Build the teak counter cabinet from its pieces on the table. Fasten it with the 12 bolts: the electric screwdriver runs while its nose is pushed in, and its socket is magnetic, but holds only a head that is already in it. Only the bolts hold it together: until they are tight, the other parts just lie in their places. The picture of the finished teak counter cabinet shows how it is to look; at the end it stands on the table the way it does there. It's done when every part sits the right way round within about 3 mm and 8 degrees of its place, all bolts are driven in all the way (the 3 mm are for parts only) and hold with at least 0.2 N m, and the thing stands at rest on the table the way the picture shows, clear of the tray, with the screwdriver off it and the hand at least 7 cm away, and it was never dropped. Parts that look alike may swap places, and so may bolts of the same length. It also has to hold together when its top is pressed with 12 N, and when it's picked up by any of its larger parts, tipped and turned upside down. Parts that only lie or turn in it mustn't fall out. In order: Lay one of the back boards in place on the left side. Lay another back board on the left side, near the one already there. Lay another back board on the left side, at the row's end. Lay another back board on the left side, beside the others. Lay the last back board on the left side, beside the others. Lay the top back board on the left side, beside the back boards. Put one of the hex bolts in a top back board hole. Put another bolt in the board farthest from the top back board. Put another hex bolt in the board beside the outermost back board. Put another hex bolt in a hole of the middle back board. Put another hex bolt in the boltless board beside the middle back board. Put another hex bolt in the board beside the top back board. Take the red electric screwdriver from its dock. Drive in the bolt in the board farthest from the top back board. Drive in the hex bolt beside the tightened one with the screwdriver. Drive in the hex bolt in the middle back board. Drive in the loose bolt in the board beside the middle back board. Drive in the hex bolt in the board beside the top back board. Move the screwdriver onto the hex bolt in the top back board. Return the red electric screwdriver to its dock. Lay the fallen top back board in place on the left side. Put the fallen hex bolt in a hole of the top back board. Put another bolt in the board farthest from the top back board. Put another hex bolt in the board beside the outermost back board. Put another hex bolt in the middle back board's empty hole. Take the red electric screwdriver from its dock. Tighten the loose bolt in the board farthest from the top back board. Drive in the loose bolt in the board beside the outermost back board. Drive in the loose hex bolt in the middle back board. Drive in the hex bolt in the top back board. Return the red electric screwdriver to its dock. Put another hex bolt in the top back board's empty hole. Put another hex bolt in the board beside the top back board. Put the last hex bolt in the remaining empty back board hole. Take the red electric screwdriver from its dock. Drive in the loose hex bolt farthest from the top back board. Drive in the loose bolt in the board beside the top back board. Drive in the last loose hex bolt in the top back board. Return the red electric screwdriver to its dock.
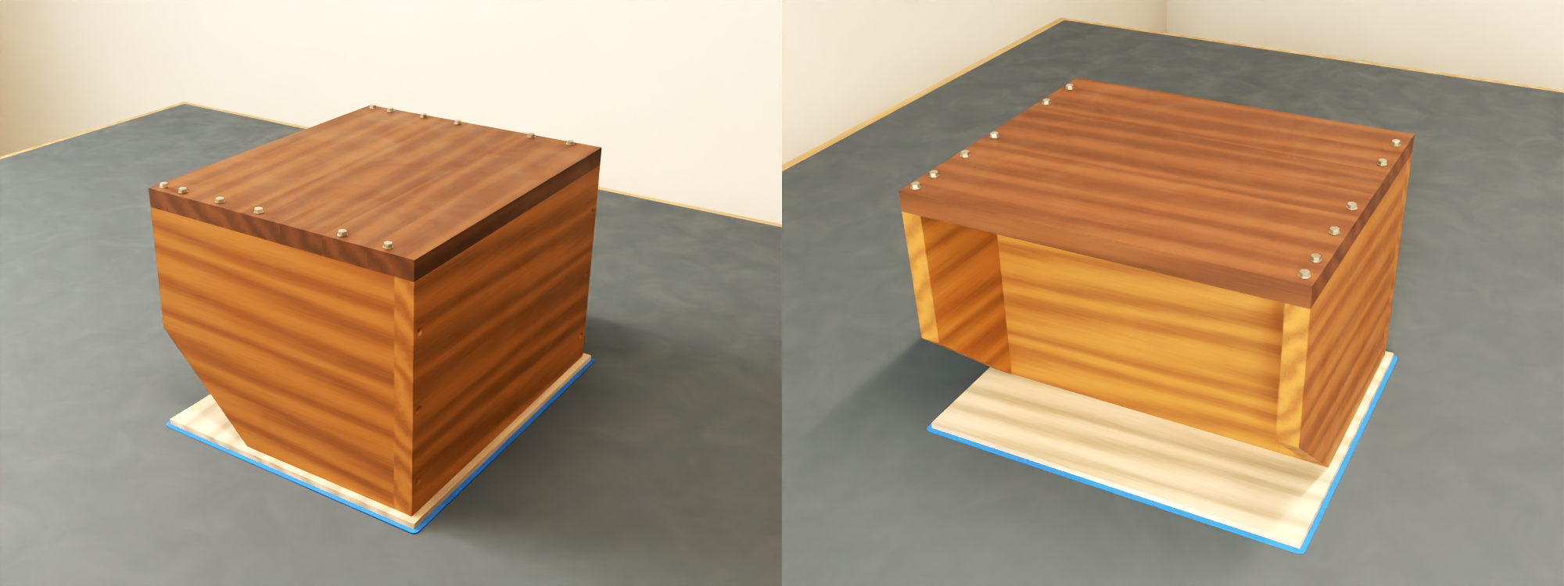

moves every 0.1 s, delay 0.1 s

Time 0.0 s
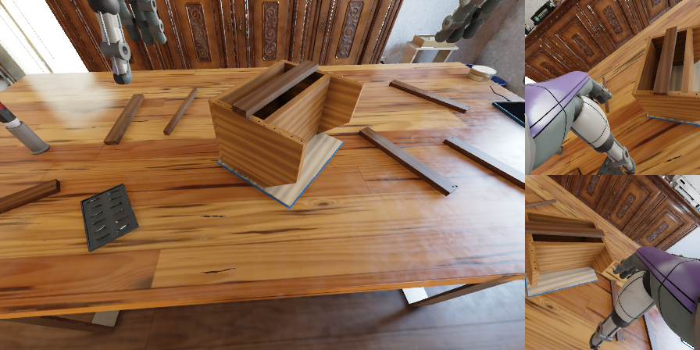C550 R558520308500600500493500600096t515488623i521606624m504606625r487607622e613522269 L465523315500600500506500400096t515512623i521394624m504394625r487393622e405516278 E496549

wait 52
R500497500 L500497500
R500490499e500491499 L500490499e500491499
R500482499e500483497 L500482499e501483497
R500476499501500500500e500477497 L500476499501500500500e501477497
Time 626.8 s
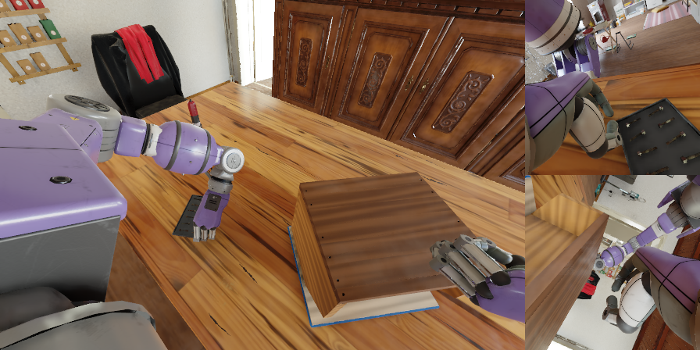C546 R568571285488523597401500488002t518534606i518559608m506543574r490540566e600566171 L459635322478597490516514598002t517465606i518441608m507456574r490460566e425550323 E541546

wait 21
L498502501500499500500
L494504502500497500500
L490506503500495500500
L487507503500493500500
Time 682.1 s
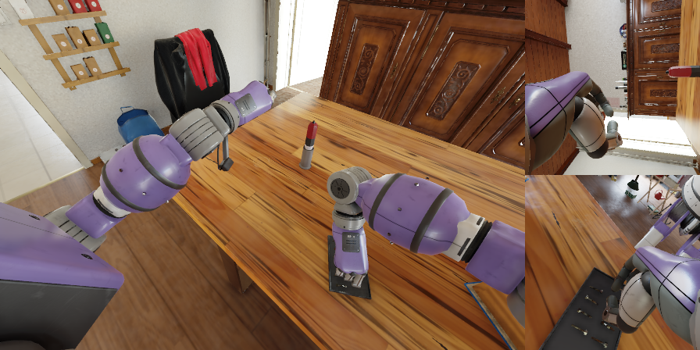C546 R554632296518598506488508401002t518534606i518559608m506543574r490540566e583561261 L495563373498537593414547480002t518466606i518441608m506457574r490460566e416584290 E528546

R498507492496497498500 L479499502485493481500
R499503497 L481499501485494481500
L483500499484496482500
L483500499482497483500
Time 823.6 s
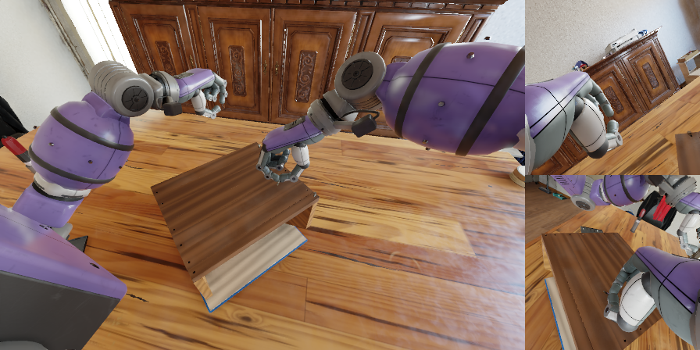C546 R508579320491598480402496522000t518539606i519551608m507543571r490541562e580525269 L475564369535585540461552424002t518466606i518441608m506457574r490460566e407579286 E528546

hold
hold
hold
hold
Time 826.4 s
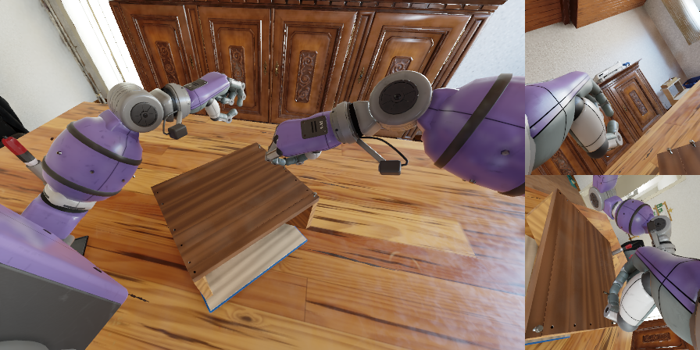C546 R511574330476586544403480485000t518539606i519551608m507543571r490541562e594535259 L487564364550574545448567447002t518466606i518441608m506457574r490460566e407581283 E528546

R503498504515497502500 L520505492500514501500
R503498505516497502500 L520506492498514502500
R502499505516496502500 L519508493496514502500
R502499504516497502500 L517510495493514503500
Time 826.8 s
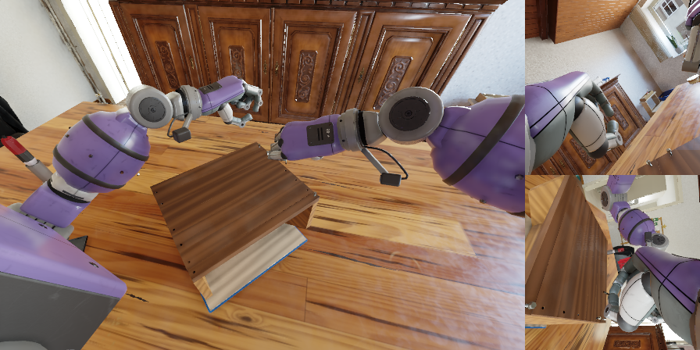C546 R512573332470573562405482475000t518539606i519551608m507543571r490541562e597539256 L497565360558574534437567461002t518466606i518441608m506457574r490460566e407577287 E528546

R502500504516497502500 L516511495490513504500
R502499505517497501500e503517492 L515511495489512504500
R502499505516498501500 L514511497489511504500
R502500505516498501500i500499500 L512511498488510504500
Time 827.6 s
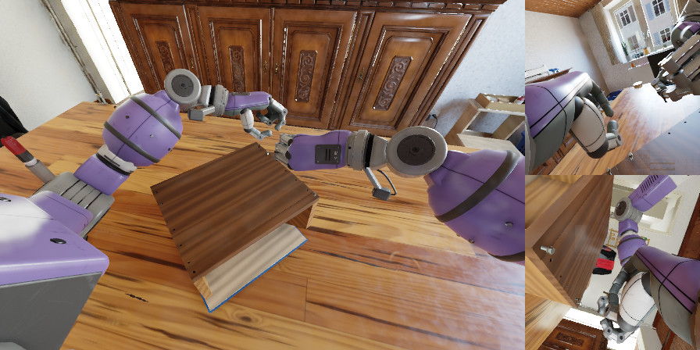C546 R513571337463536585408494462000t518538606i519551608m507543571r490541562e598557249 L509575355554583490419549468002t518466606i518441608m506457574r490460566e420574301 E528546

R501500503508500500500i500499499 L505505499493504502500
R501501502506500500500 L504504499495503501500
R501500501504499500500 L502503500497502501500
R500500500502499500500 L501502500498501501500
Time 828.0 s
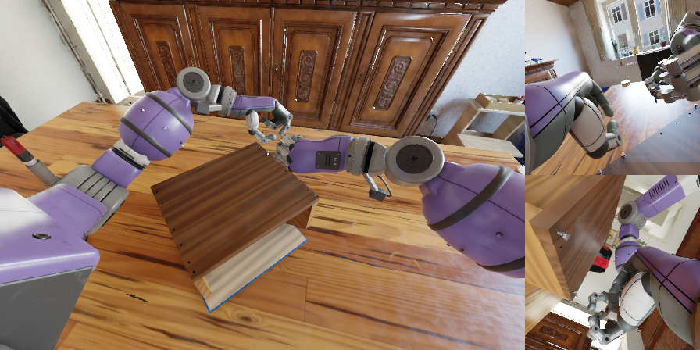C546 R514570339462525589408499461000t518539606i519551608m507543571r490541562e597562247 L511578354551583477416543469002t518466606i518441608m506457574r490460566e425574304 E528546

hold
hold
hold
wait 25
Ri500499500
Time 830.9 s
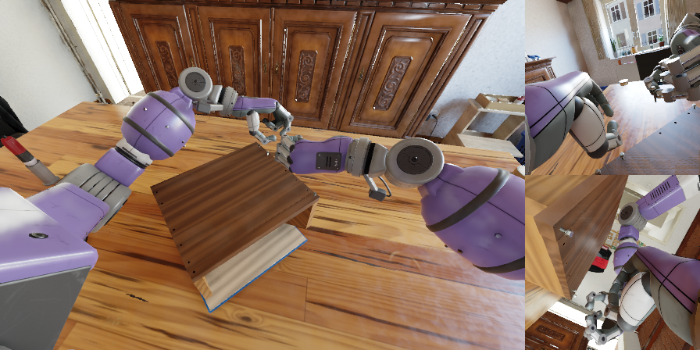C546 R514570339461523589408500460000t518539606i519551608m507543571r490541562e596563247 L511578354550583476415542469002t518466606i518441608m506457574r490460566e425574305 E528546

hold
hold
hold
hold
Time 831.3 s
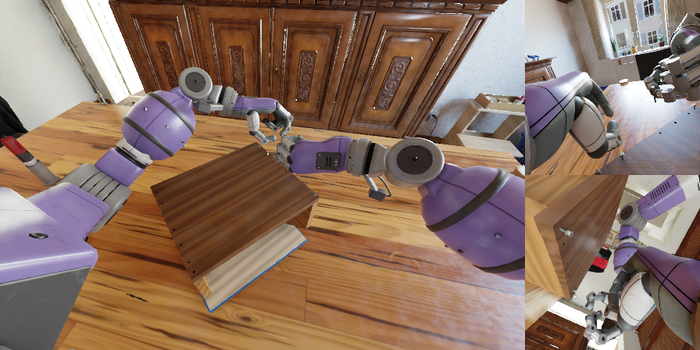C546 R514570339461523589408500460000t518539606i519551608m507543571r490541562e596563247 L511578354550583476415542469002t518466606i518441608m506457574r490460566e425574305 E528546

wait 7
R500501500
R500503500
R500505500r500500501
R500508500e500502499
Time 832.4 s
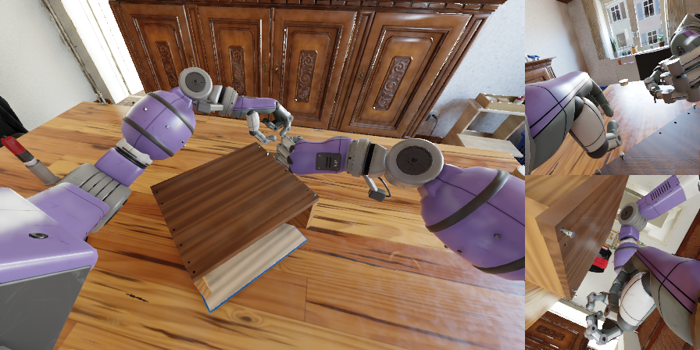C546 R514571339461523589408500460000t518539606i519551608m507543571r490541562e596564247 L511578354550583476415542469002t518466606i518441608m506457574r490460566e425574305 E528546

R500510500t500501500
R500512500
R499515500m500500501
R499516500
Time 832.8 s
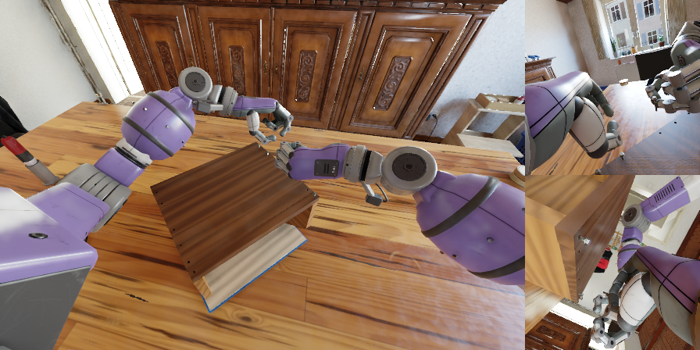C546 R514575339461523589408500460000t517539606i519551608m507543571r490541563e596566246 L511578354550583476415542469002t518466606i518441608m506457574r490460566e425574305 E528546

R499515500
R500513500
R500510500
R500506500
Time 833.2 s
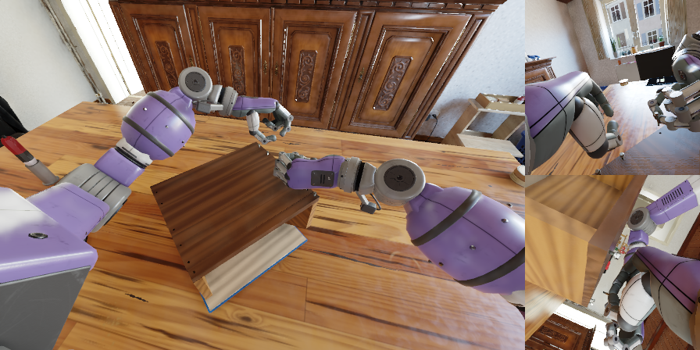C546 R514581339461523589408500460000t517539606i519551608m507543572r490541563e594570245 L511578354550583476415542469002t518466606i518441608m506457574r490460566e425574305 E528546

R500503500
R500502500
hold
hold
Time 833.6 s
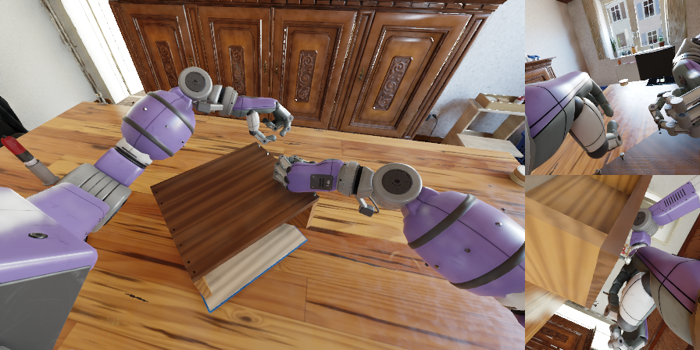C546 R514583339461523589408500460000t517539606i519551608m507543572r490541563e593572245 L511578354550583476415542469002t518466606i518441608m506457574r490460566e425574305 E528546

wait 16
R499501500
hold
R499501499
hold
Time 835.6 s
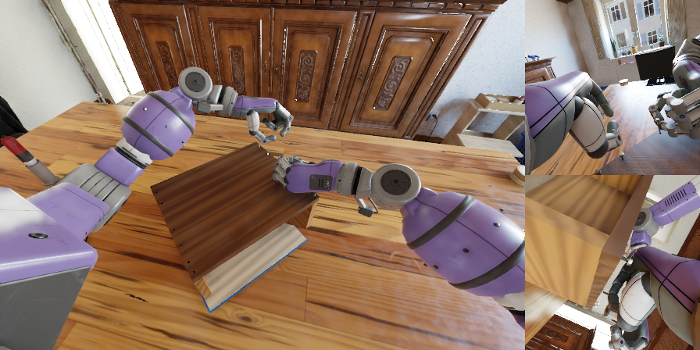C546 R513584339461523589408500460000t517539606i519551608m507543572r490541563e593572245 L511578354550583476415542469002t518466606i518441608m506457574r490460566e425574305 E528546

R500501500
R500501500
hold
hold
hold
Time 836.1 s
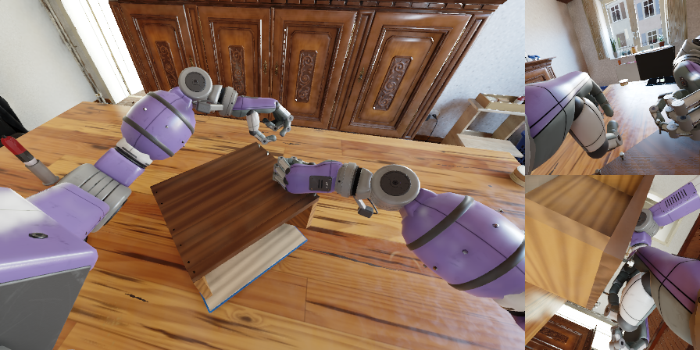C546 R513584338461523589408500460000t517539606i519551608m507543572r490541563e593572244 L511578354550583476415542469002t518466606i518441608m506457574r490460566e425574305 E528546

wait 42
R500502500
R500503501
R500502501
hold
hold
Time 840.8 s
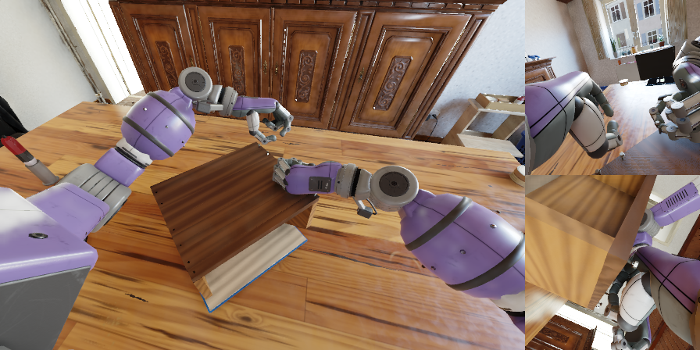C546 R513585339461523589408500460000t517539606i519551608m507543572r490541563e592573244 L511578354550583476415542469002t518466606i518441608m506457574r490460566e425574305 E528546

hold
hold
hold
hold
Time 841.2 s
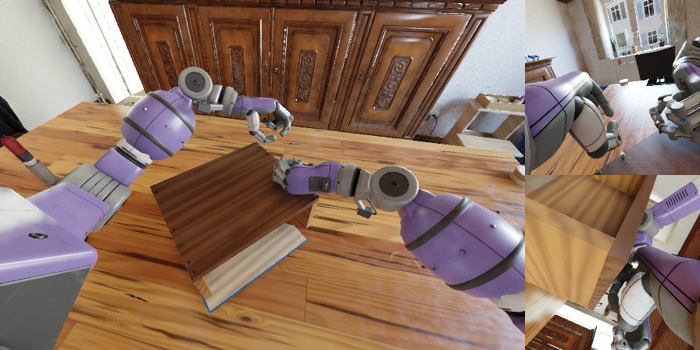C546 R513585339461523589408500460000t517539606i519551608m507543572r490541563e592573244 L511578354550583476415542469002t518466606i518441608m506457574r490460566e425574305 E528546

hold
hold
hold
hold
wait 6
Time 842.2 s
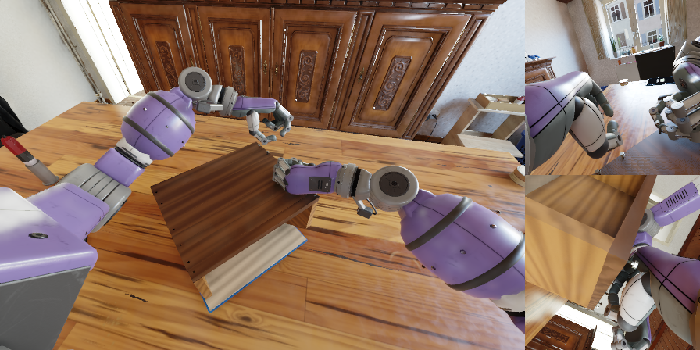C546 R513585339461523589408500460000t517539606i519551608m507543572r490541563e592573244 L511578354550583476415542469002t518466606i518441608m506457574r490460566e425574305 E528546

R500501500
R500502500t500499500i500501500
hold
Rt500498500i500502500
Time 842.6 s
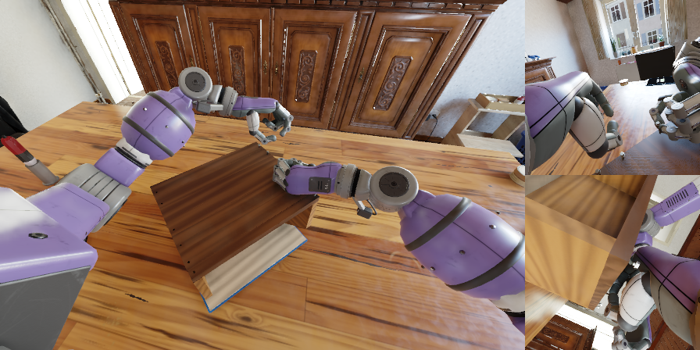C546 R513585339461523589408500460000t517539606i519550608m507543572r490541563e592573244 L511578354550583476415542469002t518466606i518441608m506457574r490460566e425574305 E528546

Rt500496500i499505500
Rt500495500i499508500m500500501r500500501
Rt500497500m500500502r500500502
Rt500499500
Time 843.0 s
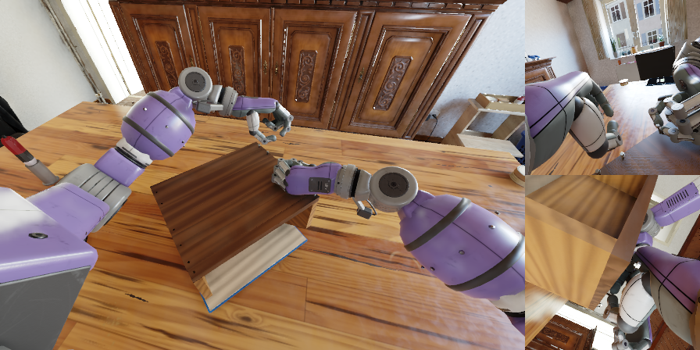C546 R513585339461523589408500460000t517535606i519556608m507543572r490541563e592573244 L511578354550583476415542469002t518466606i518441608m506457574r490460566e425574305 E528546

Rt500501500r500500502
hold
R501500498m500500501
R501500497
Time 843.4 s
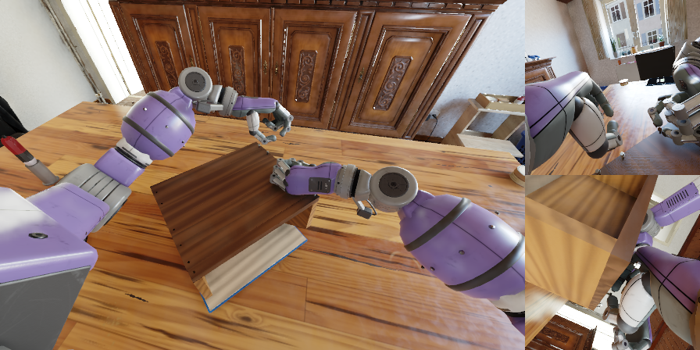C546 R513585339461523589408500460002t517535606i518559608m507543574r490541566e592573244 L511578354550583476415542469002t518466606i518441608m506457574r490460566e425574305 E528546

R502499496e505497497
R503499494
R503497493
R502495494
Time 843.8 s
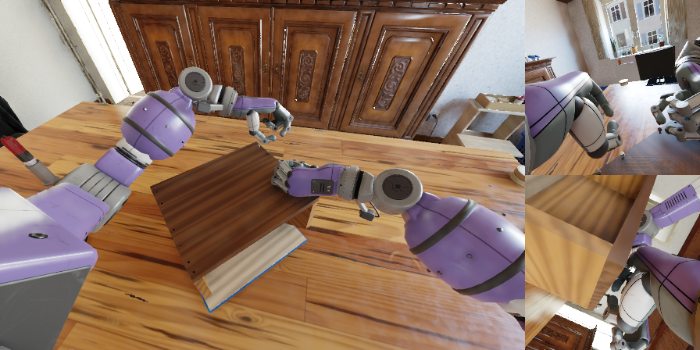C546 R514585337461523589408500460001t517535606i518559608m507543574r490541566e594572243 L511578354550583476415542469002t518466606i518441608m506457574r490460566e425574305 E528546

R501490497
R500484498
R501479499
R501476500e507483504
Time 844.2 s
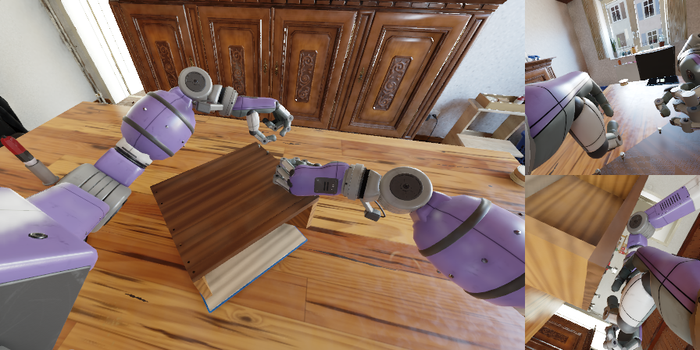C546 R515581335461523589408500460001t517535606i518559608m507543574r490541566e596570242 L511578354550583476415542469002t518466606i518441608m506457574r490460566e425574305 E528546

R500478501
R499484500
R500490500
R500495500
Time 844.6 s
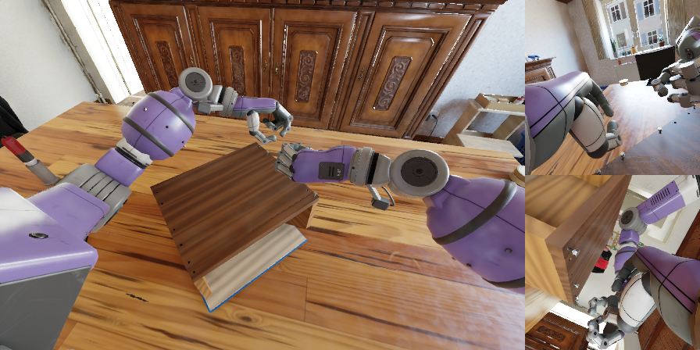C546 R515572335461523589408500460001t517535606i518559608m507543574r490541566e598564244 L511578354550583476415542469002t518466606i518441608m506457574r490460566e425574305 E528546

hold
hold
hold
hold
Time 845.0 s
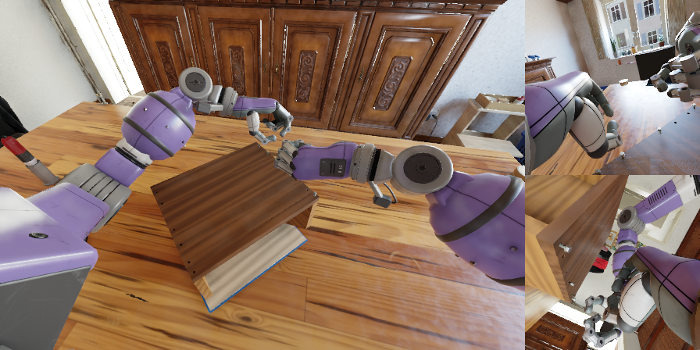C546 R515571335461523589408500460001t517535606i518559608m507543574r490541566e599563244 L511578354550583476415542469002t518466606i518441608m506457574r490460566e425574305 E528546

hold
hold
hold
hold
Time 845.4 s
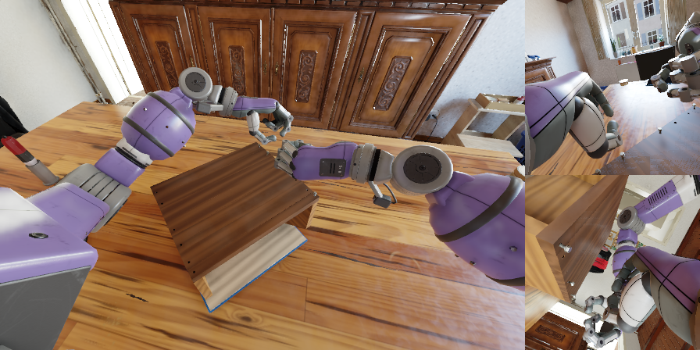C546 R515571335461523589408500460001t517535606i518559608m507543574r490541566e599563244 L511578354550583476415542469002t518466606i518441608m506457574r490460566e425574305 E528546

hold
hold
hold
hold
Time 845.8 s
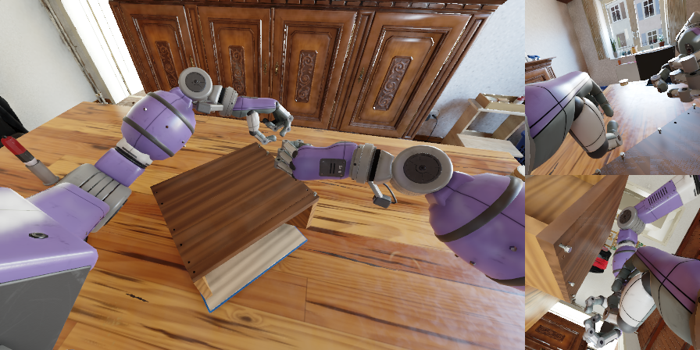C546 R515571335461523589408500460001t517535606i518559608m507543574r490541566e599563244 L511578354550583476415542469002t518466606i518441608m506457574r490460566e425574305 E528546

hold
hold
hold
hold
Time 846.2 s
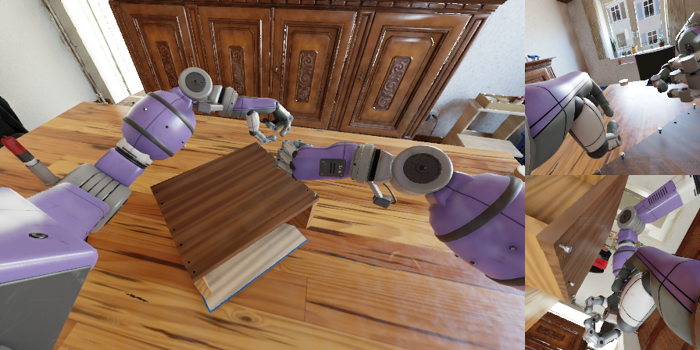C546 R515571335461523589408500460001t517535606i518559608m507543574r490541566e599563244 L511578354550583476415542469002t518466606i518441608m506457574r490460566e425574305 E528546

hold
hold
hold
hold
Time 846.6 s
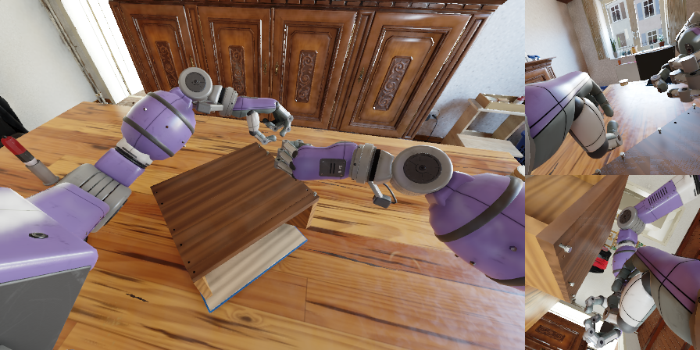C546 R515571335461523589408500460001t517535606i518559608m507543574r490541566e599563244 L511578354550583476415542469002t518466606i518441608m506457574r490460566e425574305 E528546

hold
hold
hold
hold
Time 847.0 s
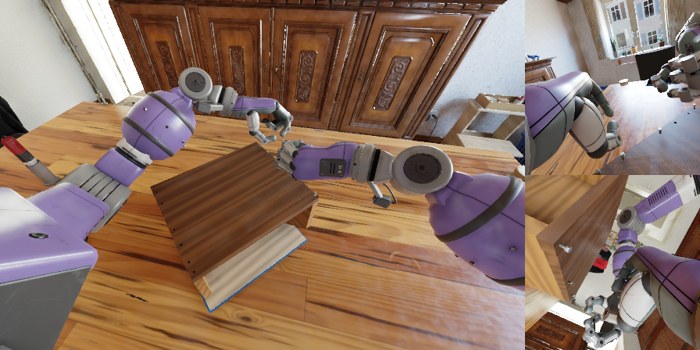C546 R515571335461523589408500460001t517535606i518559608m507543574r490541566e599563244 L511578354550583476415542469002t518466606i518441608m506457574r490460566e425574305 E528546

hold
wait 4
B500501500
B499503502
B499505503
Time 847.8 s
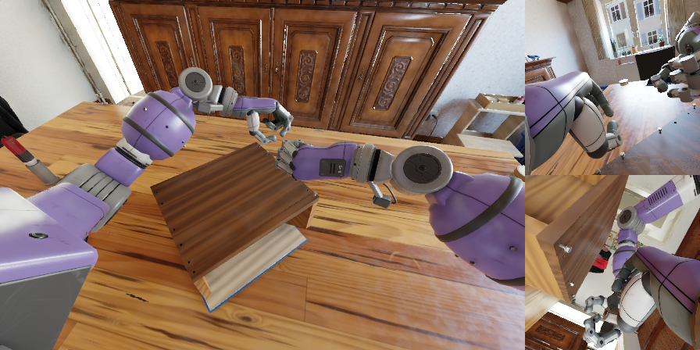C546 R515571335461523589408500460001t517535606i518559608m507543574r490541566e599563244 L511578354550583476415542469002t518466606i518441608m506457574r490460566e425574305 E528546

B498508504
L499500500 B498510505
B497513507
B496515509
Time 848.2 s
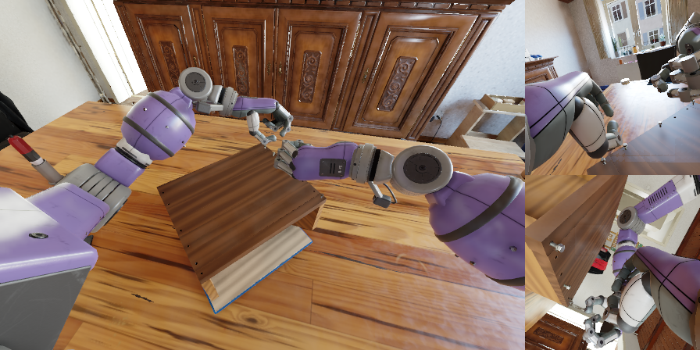C546 R515571335461523589408500460001t517535606i518559608m507543574r490541566e598563244 L511578354550583476415542469002t518466606i518441608m506457574r490460566e425574305 E528546

B496517510
B496520510
B495522511
B494524513
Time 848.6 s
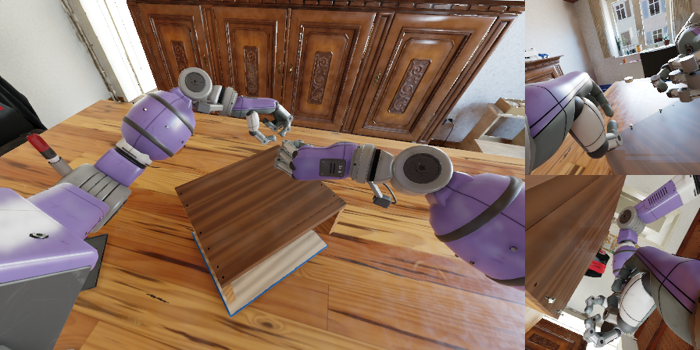C546 R515571335461523589408500460001t517535606i518559608m507543574r490541566e598563244 L511578354550583476415542469002t518466606i518441608m506457574r490460566e425574305 E528546

B494526515
B494527515
B493529516
B493531517
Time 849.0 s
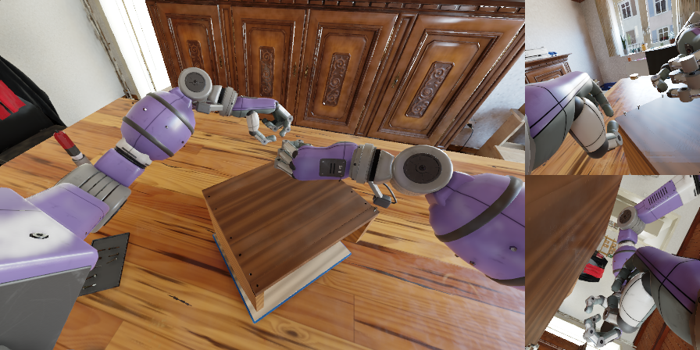C546 R515571335461523589408500460001t517535606i518559608m507543574r490541566e599563244 L511578354550583476415542469002t518466606i518441608m506457574r490460566e425574305 E528546

B492533518
B492534518
B492535519
B492536520
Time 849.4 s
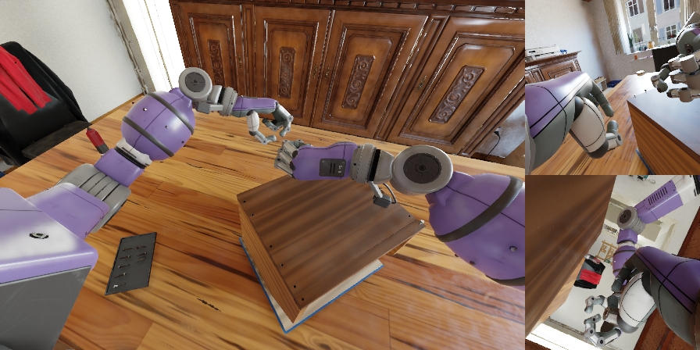C546 R515571335461523589408500460001t517535606i518559608m507543574r490541566e599563244 L511578354550583476415542469002t518466606i518441608m506457574r490460566e425574305 E528546

B491537520
B491538520
B491539521
B491539521
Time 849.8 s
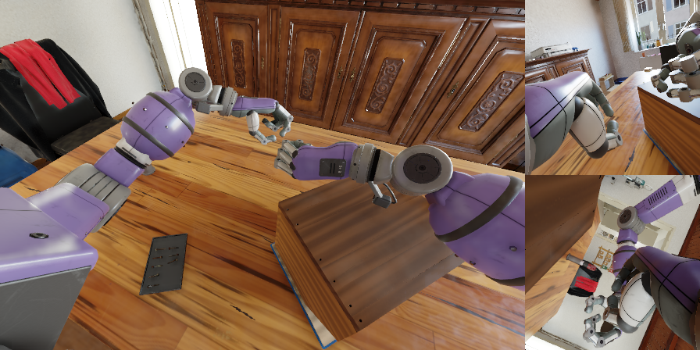C546 R515571335461523589408500460001t517535606i518559608m507543574r490541566e598563244 L511578354550583476415542469002t518466606i518441608m506457574r490460566e425574305 E528546

B490539522
B490540522
B491539521
B491540521
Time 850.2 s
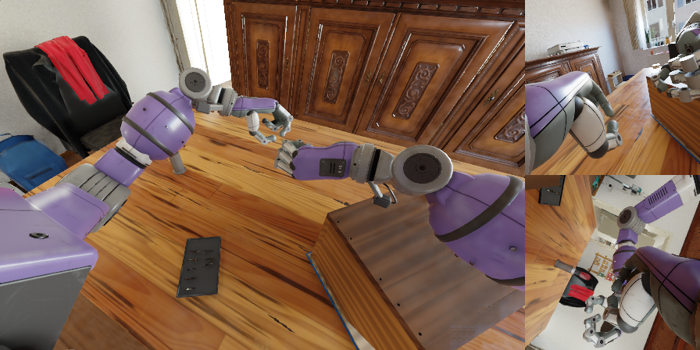C546 R515571335461523589408500460001t517535606i518559608m507543574r490541566e599563244 L511578354550583476415542469002t518466606i518441608m506457574r490460566e425574305 E528546

B491539521
B491538521
B490538521
B491538521
